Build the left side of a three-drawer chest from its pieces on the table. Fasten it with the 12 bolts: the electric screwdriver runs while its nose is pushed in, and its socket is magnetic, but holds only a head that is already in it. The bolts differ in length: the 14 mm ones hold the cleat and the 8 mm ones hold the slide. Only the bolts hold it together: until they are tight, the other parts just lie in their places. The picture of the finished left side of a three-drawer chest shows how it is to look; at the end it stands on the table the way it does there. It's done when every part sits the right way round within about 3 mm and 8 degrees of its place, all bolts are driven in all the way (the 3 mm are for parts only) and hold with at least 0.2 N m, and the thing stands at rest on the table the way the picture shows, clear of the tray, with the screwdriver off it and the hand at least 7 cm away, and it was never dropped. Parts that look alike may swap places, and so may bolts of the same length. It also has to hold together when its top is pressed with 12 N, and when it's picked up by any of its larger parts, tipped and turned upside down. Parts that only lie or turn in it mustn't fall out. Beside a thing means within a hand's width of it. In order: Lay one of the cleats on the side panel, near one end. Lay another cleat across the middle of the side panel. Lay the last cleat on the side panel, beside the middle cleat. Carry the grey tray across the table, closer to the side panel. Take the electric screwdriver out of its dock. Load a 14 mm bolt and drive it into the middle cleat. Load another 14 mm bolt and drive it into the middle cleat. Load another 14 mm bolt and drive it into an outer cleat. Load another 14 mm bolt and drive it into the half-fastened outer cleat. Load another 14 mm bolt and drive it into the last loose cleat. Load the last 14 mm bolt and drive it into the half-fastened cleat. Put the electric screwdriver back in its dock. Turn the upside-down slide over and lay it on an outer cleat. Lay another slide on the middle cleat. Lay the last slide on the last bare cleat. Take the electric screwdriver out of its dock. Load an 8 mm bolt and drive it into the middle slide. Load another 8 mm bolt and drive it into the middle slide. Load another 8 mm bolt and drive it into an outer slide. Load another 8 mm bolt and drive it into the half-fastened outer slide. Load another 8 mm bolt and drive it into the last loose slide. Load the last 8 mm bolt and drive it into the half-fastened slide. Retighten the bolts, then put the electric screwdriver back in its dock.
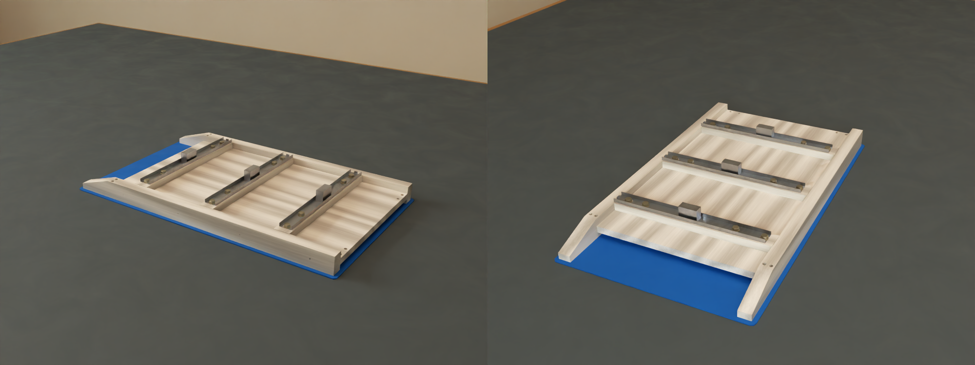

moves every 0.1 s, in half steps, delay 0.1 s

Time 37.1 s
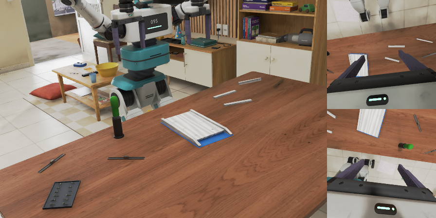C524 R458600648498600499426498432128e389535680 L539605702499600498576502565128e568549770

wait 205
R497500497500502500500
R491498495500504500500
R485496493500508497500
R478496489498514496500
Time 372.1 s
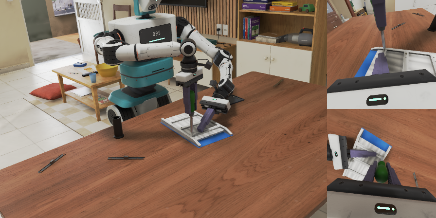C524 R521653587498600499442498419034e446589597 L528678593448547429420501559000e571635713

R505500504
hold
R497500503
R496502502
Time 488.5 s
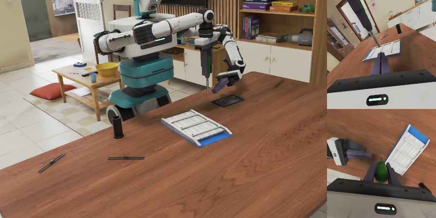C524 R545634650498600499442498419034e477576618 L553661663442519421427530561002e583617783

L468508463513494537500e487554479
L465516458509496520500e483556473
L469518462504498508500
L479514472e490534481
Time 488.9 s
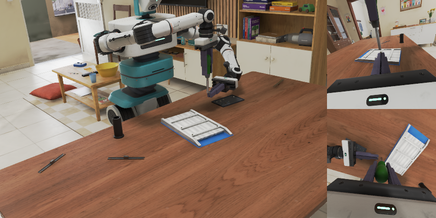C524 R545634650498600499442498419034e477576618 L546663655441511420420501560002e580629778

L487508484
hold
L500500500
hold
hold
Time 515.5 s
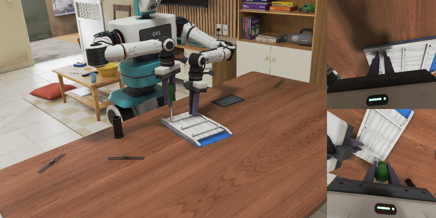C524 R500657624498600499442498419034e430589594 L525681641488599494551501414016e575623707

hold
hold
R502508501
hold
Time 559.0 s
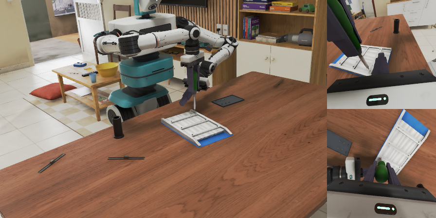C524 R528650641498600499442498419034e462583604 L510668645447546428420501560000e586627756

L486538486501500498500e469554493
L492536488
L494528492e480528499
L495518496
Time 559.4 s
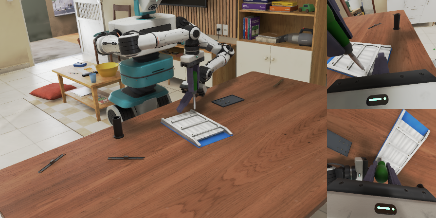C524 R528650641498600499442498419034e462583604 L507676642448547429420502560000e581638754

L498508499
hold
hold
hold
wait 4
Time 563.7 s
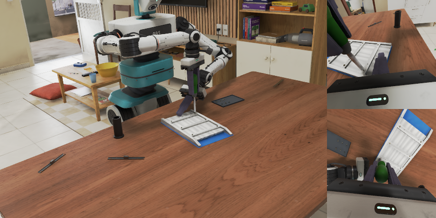C524 R528653642498600499442498419034e462585604 L507680642448547428419501559000e578641755

hold
L502510501
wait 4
R500500500
R500504500
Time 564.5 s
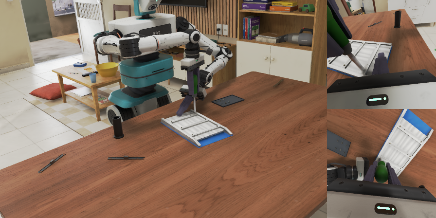C524 R528654642498600499442498419034e462585604 L507680642448547428419501559000e578641755

R500506500
R500506500
R500506500
hold
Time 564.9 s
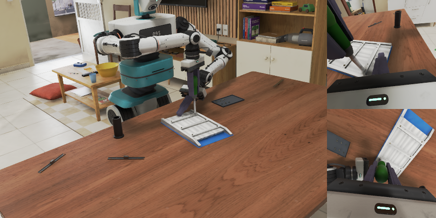C524 R528655642498600499442498419034e462586604 L507680642448547428419501559000e578641755

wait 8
R500504500
R500508500
R500510500
hold
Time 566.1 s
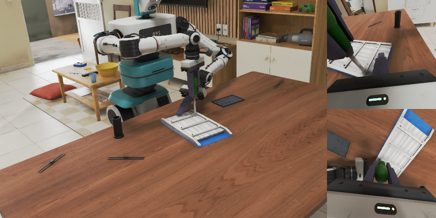C524 R528656642499600499442498419034e463586604 L507680642448547428419502559000e578641755

R500508500
L500512503
hold
hold
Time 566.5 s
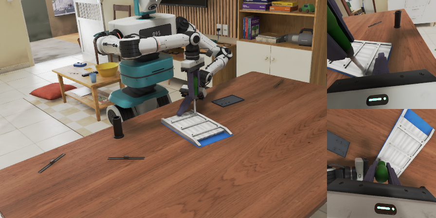C524 R528656642499600499442498419034e463586604 L507680642448546428419502559000e578641755

hold
hold
R500508500
hold
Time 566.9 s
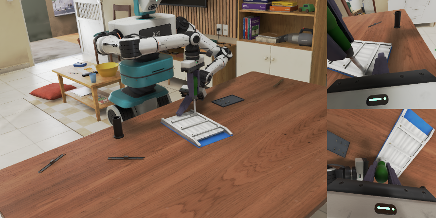C524 R528656642499600499442498419034e463586604 L507680642448546428419502559000e578641755

hold
L503514503
hold
hold
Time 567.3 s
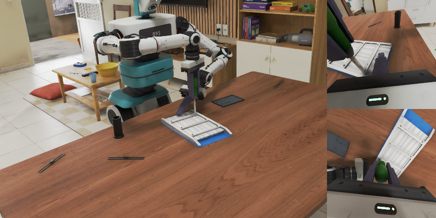C524 R528656642499600499442498419034e463586604 L507680642448546428419502559000e578641755

hold
hold
R500508500
hold
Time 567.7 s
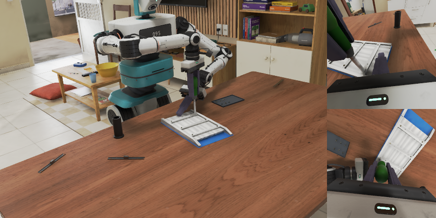C524 R528656642499600499442498419034e463586604 L507680642448546428419502559000e578641755

hold
hold
hold
R499506502
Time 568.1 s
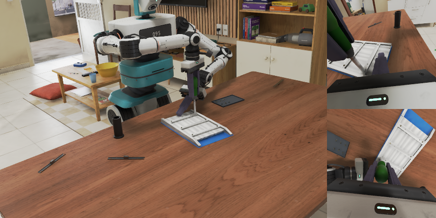C524 R528657642499600499442498419034e463587604 L507680642448546428419502559000e578641755

hold
R499508502
hold
hold
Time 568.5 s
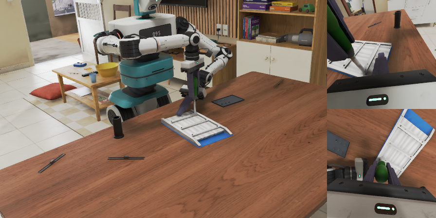C524 R528657642499600498442498419034e463587604 L507680642448546428419502559000e578641755

hold
R500506500
hold
hold
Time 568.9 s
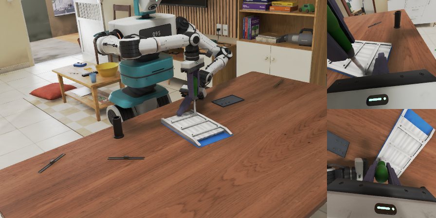C524 R528657642499600498442498419034e463587604 L507680642448546428419502559000e578641755

R500508500
hold
hold
hold
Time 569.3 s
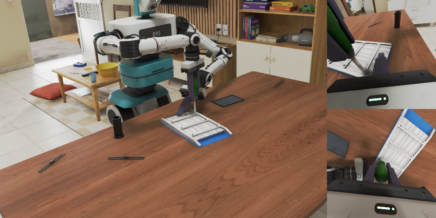C524 R528657642499600498442498419034e463587604 L507680642448546428419502559000e578641755

hold
hold
hold
hold
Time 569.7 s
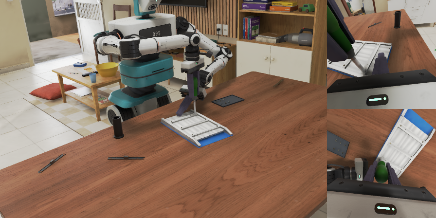C524 R528657642499600499442498419034e463587604 L507680642448546428419502559000e578641755

hold
hold
hold
hold
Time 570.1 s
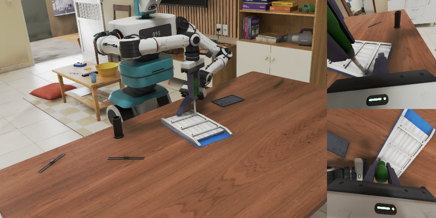C524 R528657642499600499442498419034e463587604 L507680642448546428419502559000e578641755

R500508500
hold
hold
hold
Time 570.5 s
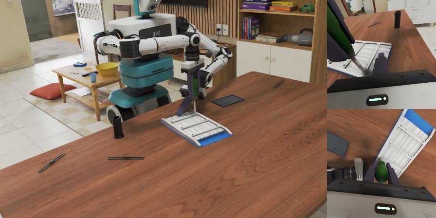C524 R528657642499600499442498419034e463587604 L507680642448546428419502559000e578641755

hold
hold
hold
hold
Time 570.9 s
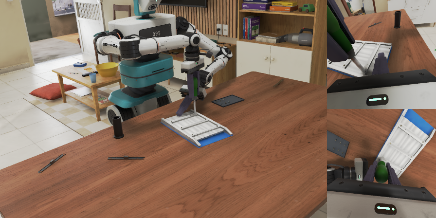C524 R528657642499600499442498418034e463587604 L507680642448546428419502559000e578641755

hold
hold
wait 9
R500502500
R500498500
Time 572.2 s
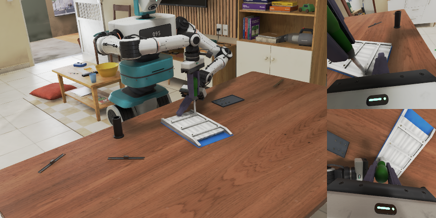C524 R528657642499600499442498419034e463587604 L507680642448546428419502559000e578641755

R499496502
hold
hold
hold
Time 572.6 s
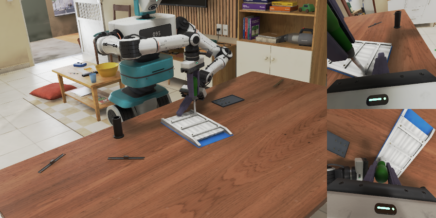C524 R528657642499600498442498419034e462587604 L507680642448546428419501559000e578641755

L502512501
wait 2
L502514504
L502512504
hold
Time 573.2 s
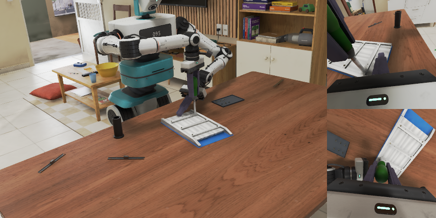C524 R528657642499600498442498419034e462587604 L507680642448546428419502559000e578641755

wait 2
R500496500
R500490500
R498482499
R497472497
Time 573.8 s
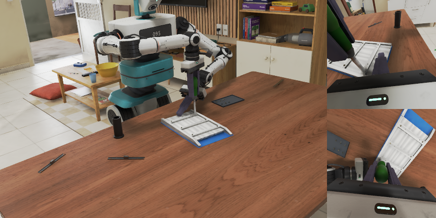C524 R528657642499600499442498419034e462586604 L507680642448546428419501559000e578641755

R489472491
R462482477
R437494461
R424498450
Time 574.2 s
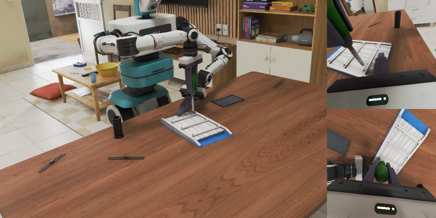C524 R524651639499600499442498419034e458584602 L507680642448546428419501559000e578641755

R420498449 L502514501
R422498453
R432500460
R452508470e447500492
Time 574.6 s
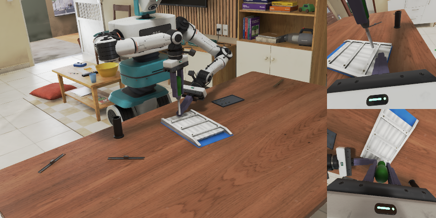C524 R507651629499600499442499419034e438585596 L507680642448546428419502559000e578641755

R473516483 L502512504
R486518491
R494518498 L500514503
R498514499
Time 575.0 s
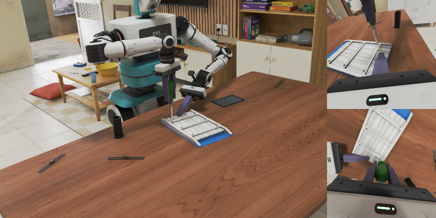C524 R500654624498600499442498419034e430586594 L507680642448546428419501559000e578641755

R501508498 L503514503
R503504497
L503512503
R503500500
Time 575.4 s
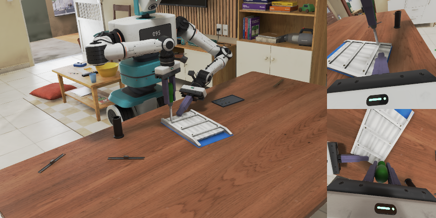C524 R500656624498600499442498419034e430588594 L507680642448546428419502559000e578641755

hold
R502500501
R500500503
R499500502
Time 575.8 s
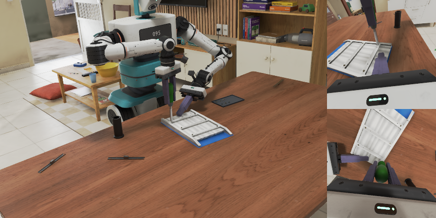C524 R500656624498600499442498419034e430588594 L507680642448546428419501559000e578641755

R497502500
hold
R498502499 L500510503
R500502497
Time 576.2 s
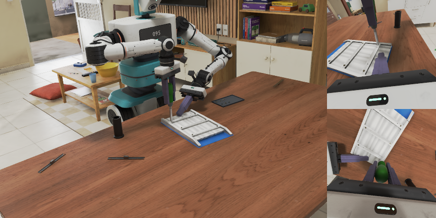C524 R499656624499600499442498419034e430588594 L507680642448546428419502559000e578641755

hold
R501502498
R503502500
hold
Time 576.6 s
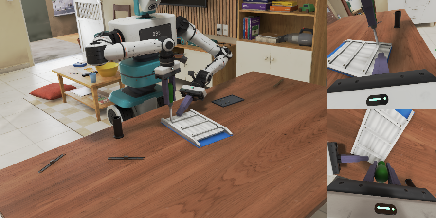C524 R500656624499600499442498419034e430588594 L507680642448547428419501559000e578641755

R500504500
R499510502
R500514500
hold
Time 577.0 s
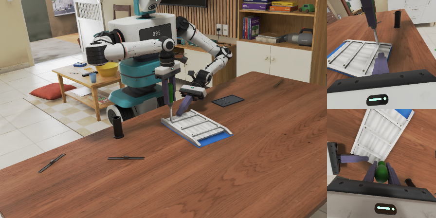C524 R500657624498600499442498419034e430588594 L507680642448547428419501559000e578641755

hold
hold
hold
R500500500
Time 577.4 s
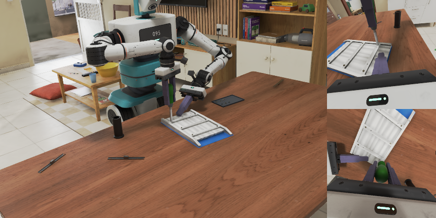C524 R500657624498600499442498418034e430588594 L507680642448547428419501559000e578641755

R500496500
R500498500
hold
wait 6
R500494500
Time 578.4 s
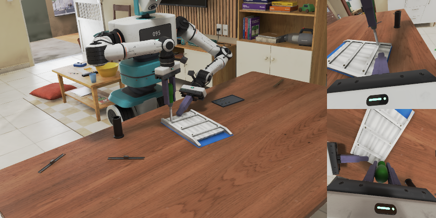C524 R500657624498600499442498419034e430588594 L507680642448547428419501559000e578641755

R500488500
R500482500 L503510503
R500480500
R501484498
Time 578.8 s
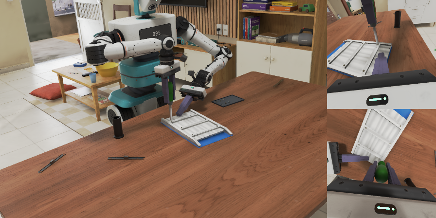C524 R500654624499600499442498419034e430587594 L507680642448547428419501559000e578641755

R501488498 L502508501
L502498501
R500498500 L502488501e500504500
L501486498
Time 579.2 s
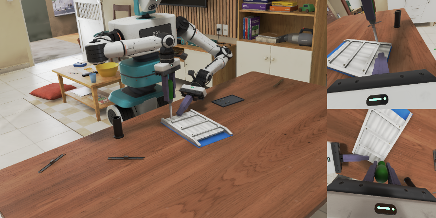C524 R500653624498600499442498419034e430586594 L507679642448548429419501559000e578641755

L500494500
hold
hold
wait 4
R500498500
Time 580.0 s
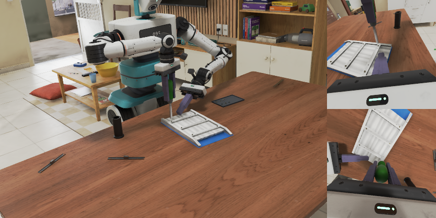C524 R500653624498600499442498419034e430586594 L507678642449548429419501559000e578641755

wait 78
R500494500 L500496500
R500486500 L502486501e497502503
R494472498500502500500 L514480509498504493500e500498513
R484458494500506500500 L533482522494510482500e508482525
R463456488500514500500 L554488535491518470514
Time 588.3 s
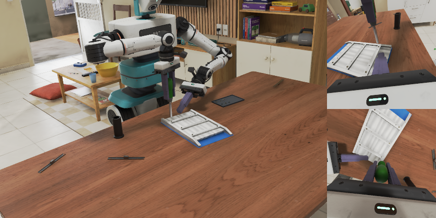C524 R499651624498600499441498419034e429585595 L507676642449548429420502559000e578641756

R437464479500524500500 L570494547491524461508
R419468472500528500500e408490507 L580498553489528457510
R412470474502530501500 L585498557487530456500
R411472476500530503500 L587500559489532457506
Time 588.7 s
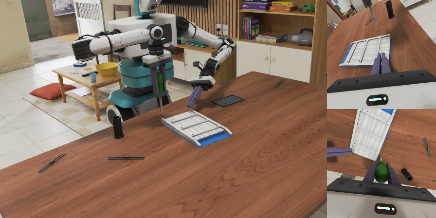C524 R487641619499600499429499429034e414582595 L523674652452557433435529571008e584628766

R414472473500530503500 L586502556492534457500
R413470470500532503500 L586504556492534457507
R412468471502532501500 L586504556490536458500
R412468471500530500500 L586504556492538460504
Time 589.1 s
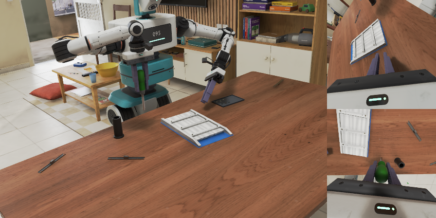C524 R467635613499600500415499448034e394584601 L542674665457567440468551580016e586616777

R412472471499530502500 L588502554493540461500
R418476474500528503500 L586502556493540461504
R429478475500524503500 L587502559495540462500
R446482481499520502500 L587502559497542463503
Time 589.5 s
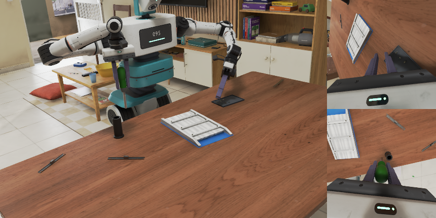C524 R448629607499600501405499469034e376588611 L562674677462576447508560580024e584608785

R465490489499514502500 L589500558495544465500
R479494493 L589498558497544466504
L588498560498544467500
L588498560500546469503
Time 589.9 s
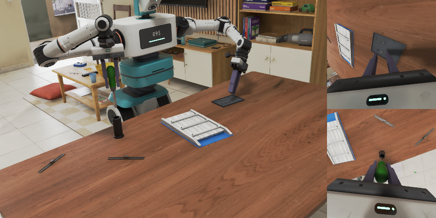C524 R439627604499600500402499479034e370590616 L581674691467584456548555568031e582603789

L588500557500548469500
L589502555501548470504
L589500555503548471500
L585500557505548473504
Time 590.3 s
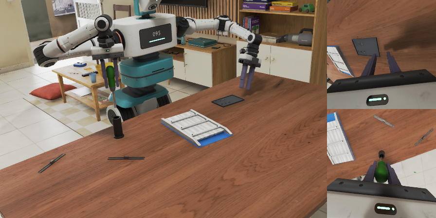C524 R439627604498600500402498479034e370590616 L601674703474590466580540545038e582601790

L584500559505548473500
L584500559505550475503
L585500560506550477500
L587498559508550478504
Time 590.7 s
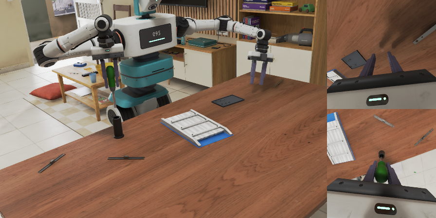C524 R439627604498600500402498479034e370590616 L620674716481596477597522512045e583602788

L587496559509552479500
L588498557511552480503e514504470
L588498557512552482500
L583498553511548483503
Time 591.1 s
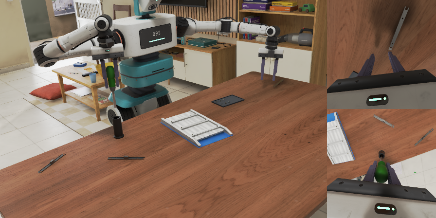C524 R439627604498600500402498479034e370590616 L639673729489599489596508474052e586604783

L571500546510542488500
L559502536509534489500
L541502523506522492500
L524500515505512494500
